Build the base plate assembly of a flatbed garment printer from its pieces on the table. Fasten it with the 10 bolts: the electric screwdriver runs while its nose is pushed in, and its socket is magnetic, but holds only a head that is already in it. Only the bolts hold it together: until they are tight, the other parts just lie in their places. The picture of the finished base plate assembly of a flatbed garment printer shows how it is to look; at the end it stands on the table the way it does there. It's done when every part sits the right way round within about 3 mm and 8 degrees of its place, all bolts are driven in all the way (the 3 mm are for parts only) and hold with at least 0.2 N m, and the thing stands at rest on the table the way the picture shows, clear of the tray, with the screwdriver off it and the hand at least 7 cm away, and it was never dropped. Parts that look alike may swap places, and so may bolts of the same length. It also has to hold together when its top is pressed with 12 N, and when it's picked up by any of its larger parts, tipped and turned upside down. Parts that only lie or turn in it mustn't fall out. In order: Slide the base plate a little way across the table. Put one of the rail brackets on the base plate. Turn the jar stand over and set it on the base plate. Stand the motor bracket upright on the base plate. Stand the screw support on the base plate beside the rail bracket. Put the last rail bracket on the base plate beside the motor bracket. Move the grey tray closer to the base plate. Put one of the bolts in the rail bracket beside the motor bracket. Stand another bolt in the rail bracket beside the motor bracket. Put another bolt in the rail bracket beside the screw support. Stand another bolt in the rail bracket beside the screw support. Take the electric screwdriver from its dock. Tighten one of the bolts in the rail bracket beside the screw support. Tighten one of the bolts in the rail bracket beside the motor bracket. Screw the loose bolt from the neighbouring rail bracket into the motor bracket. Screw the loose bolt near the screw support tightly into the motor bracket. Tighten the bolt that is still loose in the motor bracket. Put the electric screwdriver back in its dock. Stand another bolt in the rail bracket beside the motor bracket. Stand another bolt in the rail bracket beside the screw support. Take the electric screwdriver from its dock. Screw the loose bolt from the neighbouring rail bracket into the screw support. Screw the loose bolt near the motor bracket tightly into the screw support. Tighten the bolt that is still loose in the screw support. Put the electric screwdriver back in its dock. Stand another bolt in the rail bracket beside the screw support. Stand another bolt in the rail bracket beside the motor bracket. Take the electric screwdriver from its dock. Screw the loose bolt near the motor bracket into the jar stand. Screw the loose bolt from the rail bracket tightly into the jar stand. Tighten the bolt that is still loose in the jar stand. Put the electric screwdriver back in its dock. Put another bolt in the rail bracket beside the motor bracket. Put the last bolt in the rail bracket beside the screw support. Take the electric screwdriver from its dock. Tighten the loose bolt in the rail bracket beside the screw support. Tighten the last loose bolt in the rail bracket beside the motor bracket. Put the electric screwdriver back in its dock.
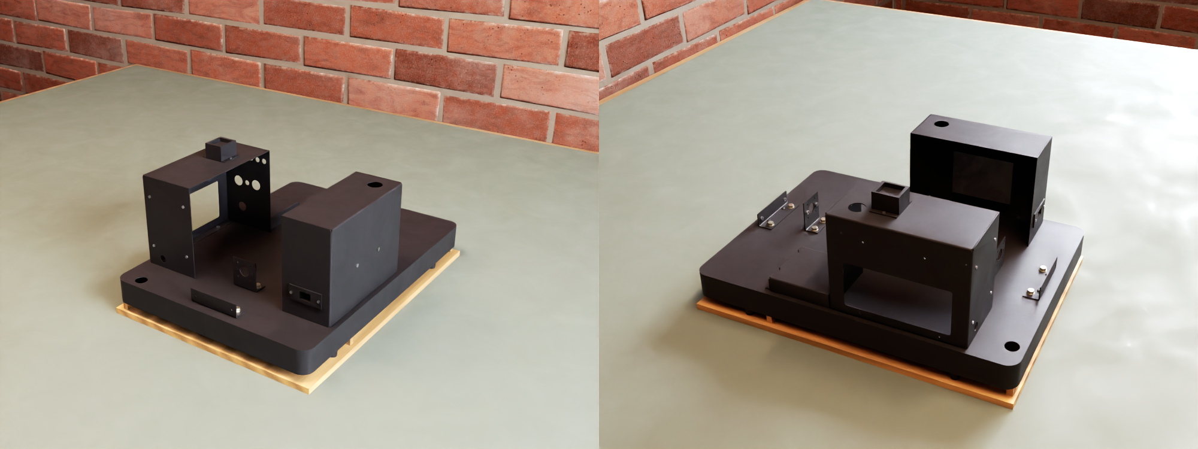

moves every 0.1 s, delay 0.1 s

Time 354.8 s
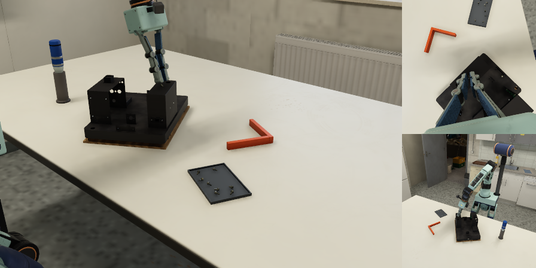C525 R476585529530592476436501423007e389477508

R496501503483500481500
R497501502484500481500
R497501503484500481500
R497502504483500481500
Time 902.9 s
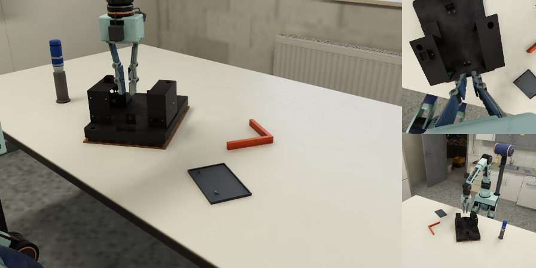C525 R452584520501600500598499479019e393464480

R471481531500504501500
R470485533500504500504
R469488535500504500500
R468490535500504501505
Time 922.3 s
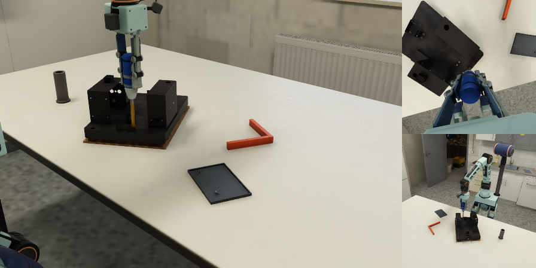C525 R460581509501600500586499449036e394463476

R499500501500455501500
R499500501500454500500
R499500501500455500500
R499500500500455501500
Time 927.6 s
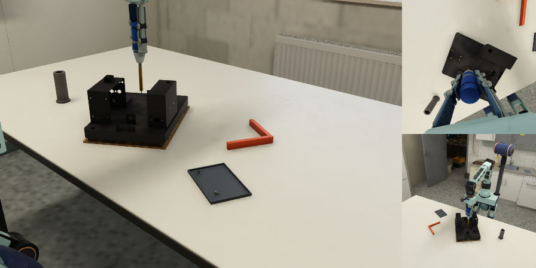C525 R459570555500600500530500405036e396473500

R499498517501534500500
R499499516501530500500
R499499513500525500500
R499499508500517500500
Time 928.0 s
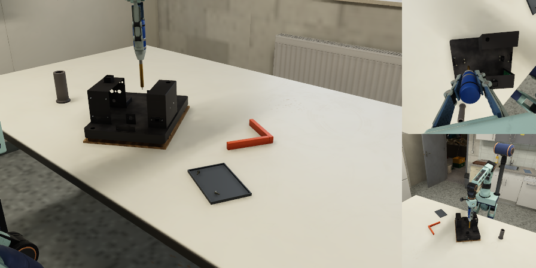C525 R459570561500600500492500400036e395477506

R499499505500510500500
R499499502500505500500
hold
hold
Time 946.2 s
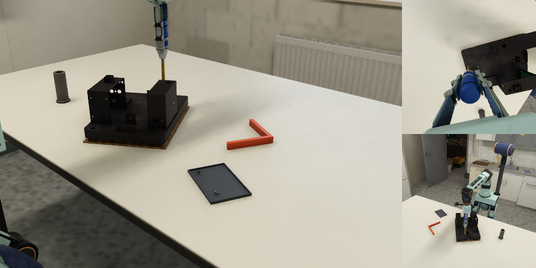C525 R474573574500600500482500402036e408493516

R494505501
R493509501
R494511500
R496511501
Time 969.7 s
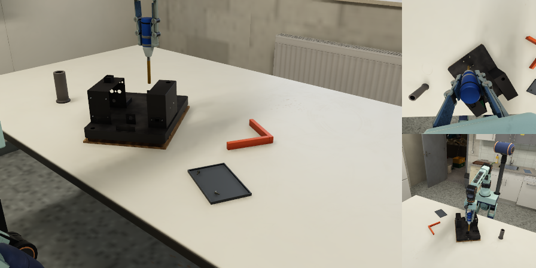C525 R463570569500600500574500433036e404479508

R495499492500537500500
R495499492499537500500
R494499493499536500500
R494498492500537500500
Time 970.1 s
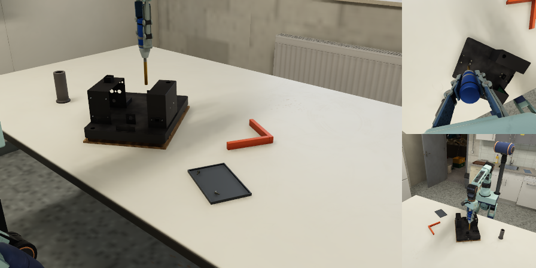C525 R461570566500600500534500406036e400477508

R494498492500534500500
R495499493500529500500
R496500495500523500500
R497499497500515500500
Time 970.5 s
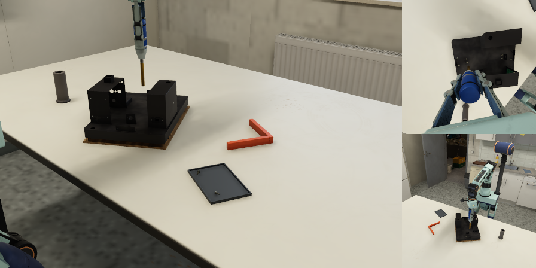C525 R459570563500600500486500401036e396475507

R498498498500508500500
hold
hold
hold
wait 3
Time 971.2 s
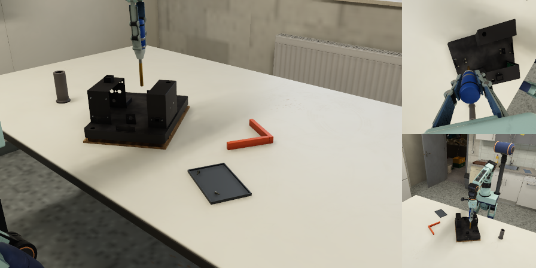C525 R458570563500600500482501402036e395475507

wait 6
R501499500
R505500503
R510501507
R518502512
R524503516
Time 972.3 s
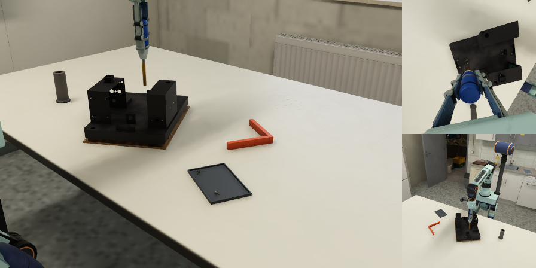C525 R463570566500600500482500402036e399479510

R527503517
R525503516
R518502512
R510501507
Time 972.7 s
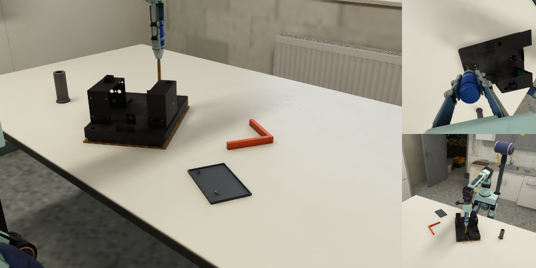C525 R473572572500600500482500402036e408489515

R504499503
hold
hold
hold
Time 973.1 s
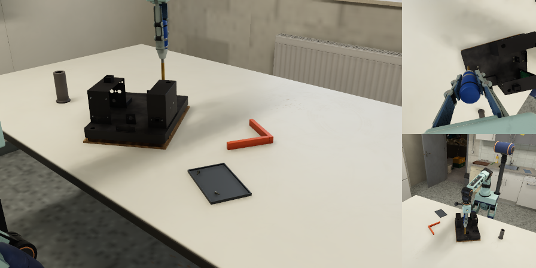C525 R474572573500600500482501402036e408490516

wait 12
R499500501
R497501501
R494505502
R493509502
R494512502
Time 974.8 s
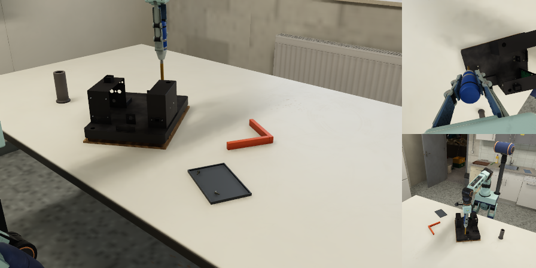C525 R472575574500600500482501402036e407490516

R497512501
R499510500
R500506500
R500502500
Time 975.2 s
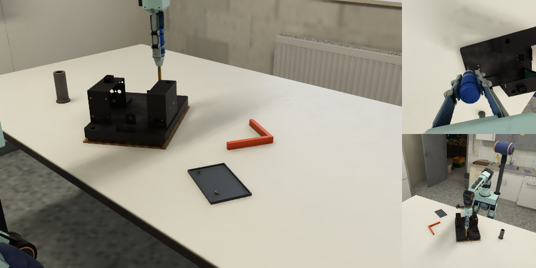C525 R471580575500600500482501402036e407491517

hold
hold
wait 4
R500500500
R500503500e498506503
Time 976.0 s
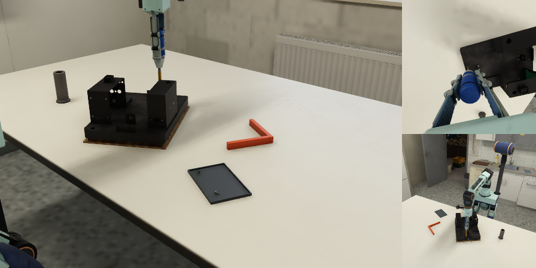C525 R471580575500600500482501402036e407491517

R499504500
R499502500
hold
hold
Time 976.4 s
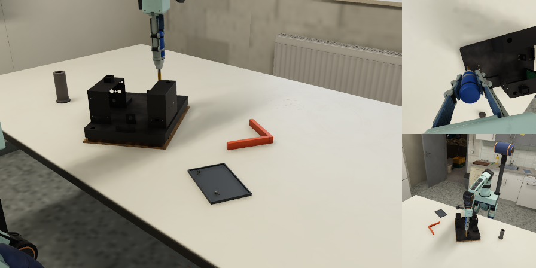C525 R471581574500600501482501402036e406492518

hold
hold
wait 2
R500500500
R500498500
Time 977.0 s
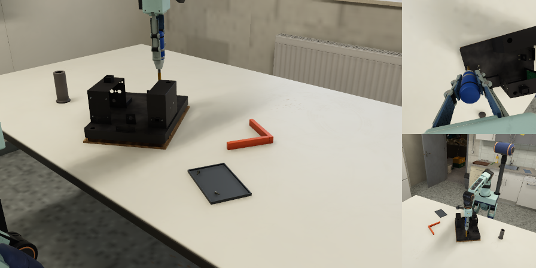C525 R471581574500600501482501402036e406492518

R500497500
hold
R500498500
hold
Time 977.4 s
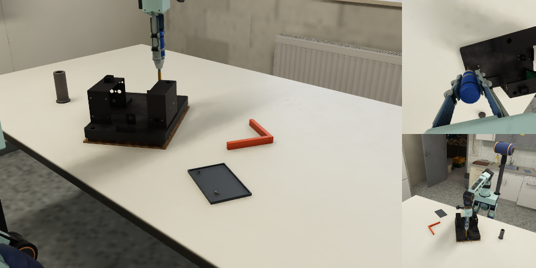C525 R471581574500600500482500402036e406492518

R501500500
R500502500
R500502500
hold
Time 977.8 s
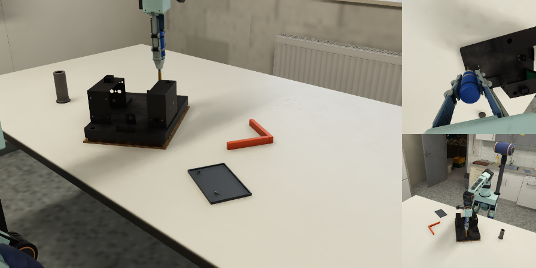C525 R471581574500600501482501402036e406492518

hold
hold
hold
hold
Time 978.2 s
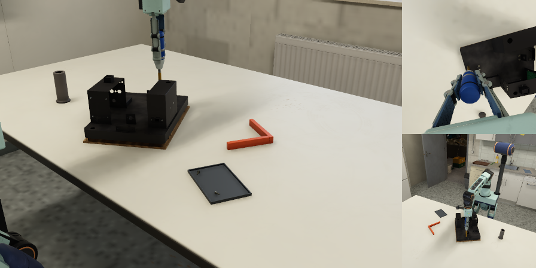C525 R471581575500600501482501402036e407492518

R500500499
R500498499
hold
R500497499
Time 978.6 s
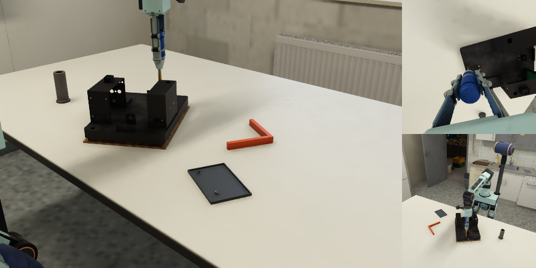C525 R471581574500600501482501402036e406492518

R500498499
hold
R500500500
R500502500
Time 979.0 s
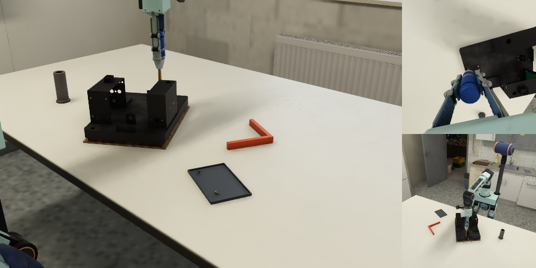C525 R471581574500600500482500402036e406492518

R500502500
hold
hold
hold
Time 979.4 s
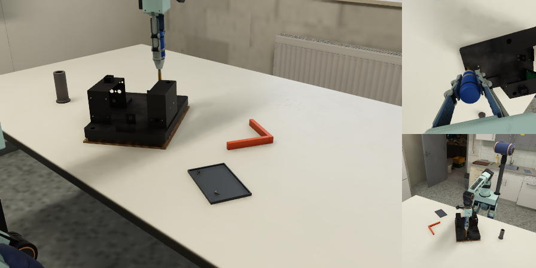C525 R471581574500600501482501402036e406492518

hold
hold
hold
hold
R500504500
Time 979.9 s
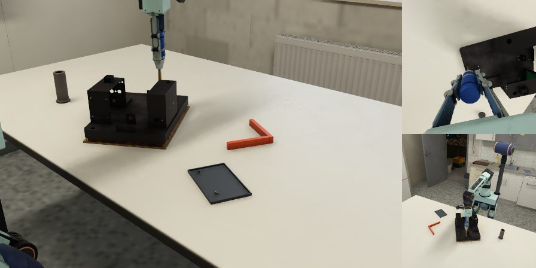C525 R471581574500600501482501402036e407492518

R500505500
hold
hold
hold
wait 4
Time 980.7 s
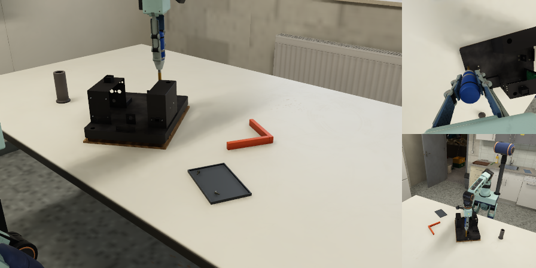C525 R471581574500600501482501402036e407492518

hold
hold
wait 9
R501504500
hold
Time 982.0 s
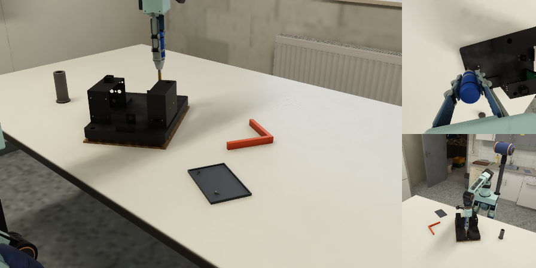C525 R471581574500600501482501402036e407492518

hold
R500504500
hold
hold
hold
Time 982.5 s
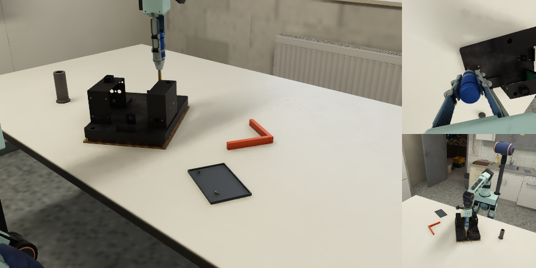C525 R471581574500600501482501402036e407492518

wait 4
R501502500
R501498500
R500495500e500493501
R500494500
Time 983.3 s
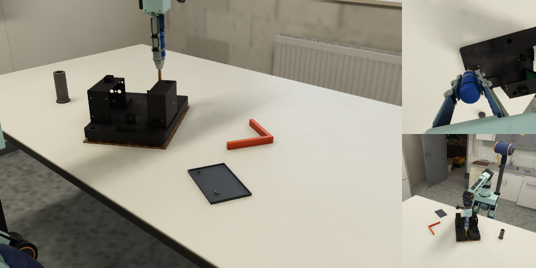C525 R472580574500600500482500402036e407491518

hold
hold
hold
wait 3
R501496500
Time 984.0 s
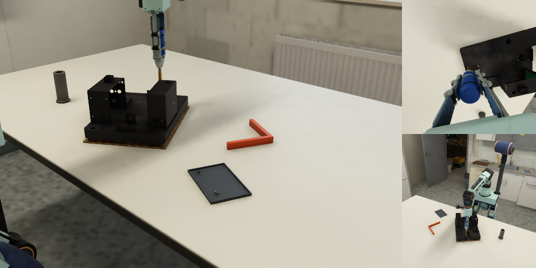C525 R472580574500600500482501402036e407490518

R502492500
R503489500
R505486499
R506487499
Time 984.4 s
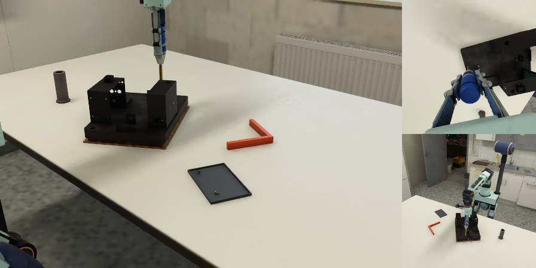C525 R473575574501600500482501402036e407490517

R506488499
R503493499
hold
R500499500
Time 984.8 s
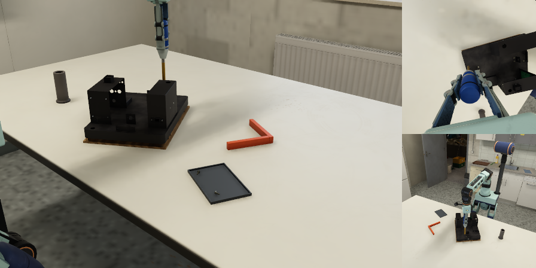C525 R475572574500600500482501402036e409490517

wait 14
R499499500
R497501500
R495503501
R493508502
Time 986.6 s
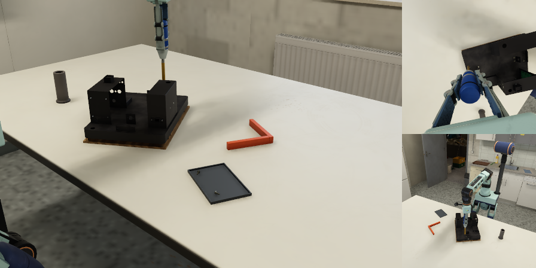C525 R474573574500600500482501402036e408490517

R493511502
R495512500
R498510500
R499507500
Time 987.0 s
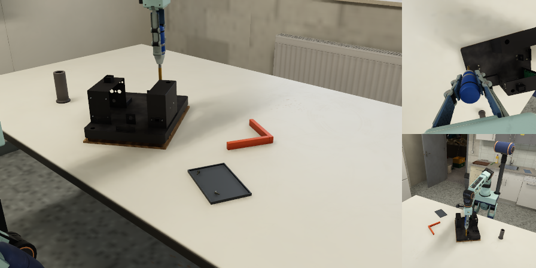C525 R471578575500600500482500402036e407490518

R500504500
hold
hold
hold
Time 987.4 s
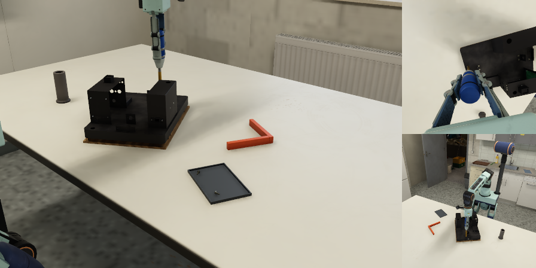C525 R471580575500600500482501402036e407491518

hold
hold
hold
R499498500
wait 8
R500501499
R500504499
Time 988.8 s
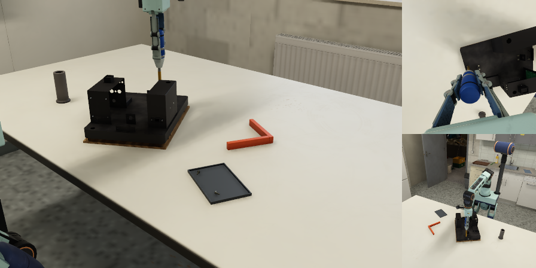C525 R471580575500600500482501402036e407490518

R499505500
hold
hold
hold
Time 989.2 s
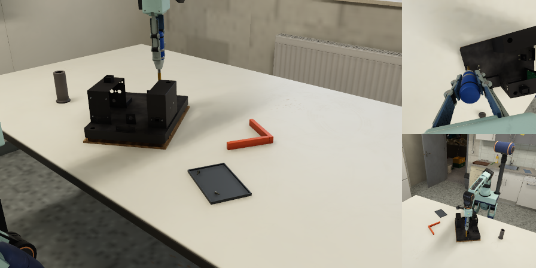C525 R471581574501600500482501402036e406490518

hold
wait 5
R500500500
hold
R501499500500487500500
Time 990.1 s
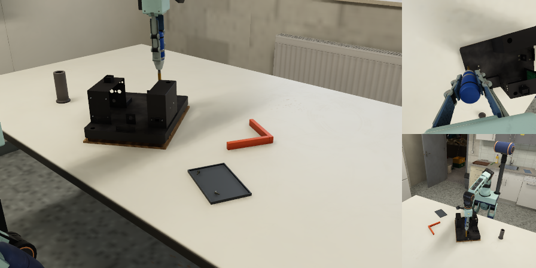C525 R471581574501600500482501402036e406491518

R501499501500468500500
R501499501500457500500
R501499501500455501500
R500499501500454501500
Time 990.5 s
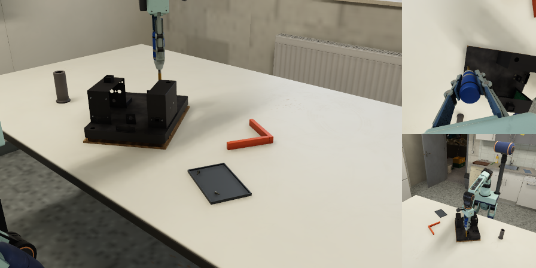C525 R471581575501600500539500408036e410490516

R500499501500454500500
R500499501500454500500
R500499501500455501500
R500499501500455501500
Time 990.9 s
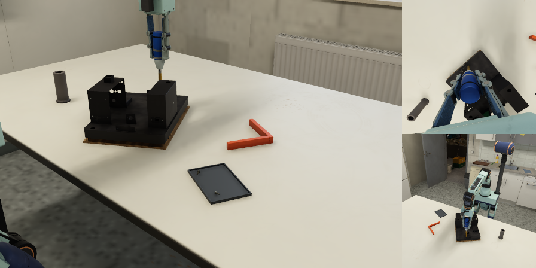C525 R472581576500600500593500463036e413490513

R499499500500454500500
R499499500500455500500
R499499500500455500500
R499500500500454501500
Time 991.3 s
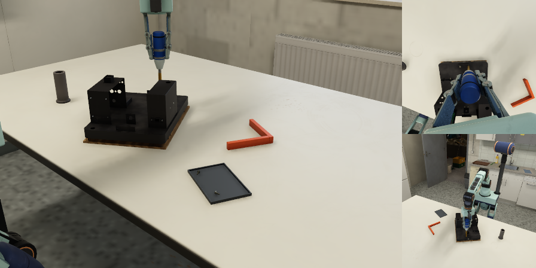C525 R471581576501600501595499531036e416489511

R499500500500455500500
R499500500499454500500
R499500500499455500500e504500497
R499500499500454500500
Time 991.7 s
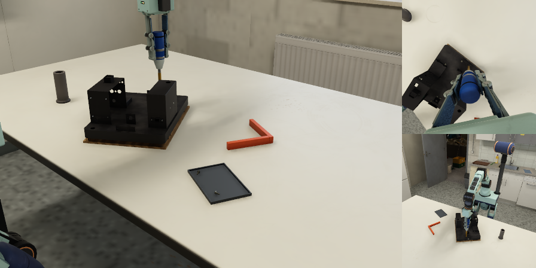C525 R471581576500600500553500585036e419489509

R498500498500455500500
R499500499500469500500
R500500500499488500500
R500500500499497500500
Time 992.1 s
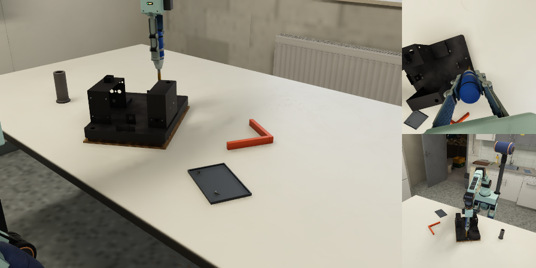C525 R470581576500600501519499598036e421489506

hold
hold
R500499499
R500497499
R500493500e499495501
